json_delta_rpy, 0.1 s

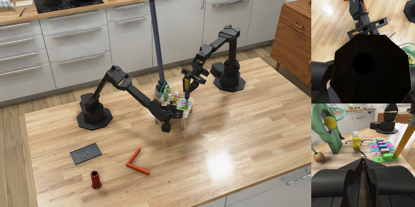R 268 -42 108, -68 62 -39, 67 74 1, 2. L 302 17 229, 15 -45 -88, -94 -35 1, 28. Camera 1589 -671 1310, -73 28 -63, 37 93 -1

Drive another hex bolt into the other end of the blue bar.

{"right": {"grip": 0.00}, "left": {"position": {"x": 0.5, "y": -1.0, "z": 0.2}, "rotation": {"roll": 0.4, "pitch": 0.2, "yaw": -0.1}, "grip": 0.34}}
